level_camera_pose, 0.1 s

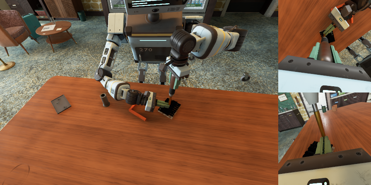R 130 620 448, 96 20 -17, -17 0 -99, 3. L 142 443 446, -1 100 0, -35 0 94, 34. Base. Camera 717, -4 74 67, 100 5 0
R533655362596520483483500401003 L535611362499600500465500594034 B500500500

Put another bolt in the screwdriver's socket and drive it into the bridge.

R533655362596520483483500401000 L535610362499600500464499593000
